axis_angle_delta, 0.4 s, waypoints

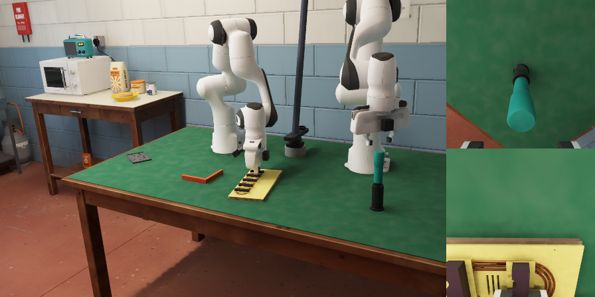R 321 -31 32, 0 0 -100, -97 -23 0, 12. L 433 510 252, 0 0 -100, -73 68 0, 62. Camera 1935 900 729, -79 -54 -30, -54 84 -7

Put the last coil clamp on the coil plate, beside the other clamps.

right position: -0.1 -0.1 0.0; gripper: 0.0
left position: 0.0 0.0 0.0
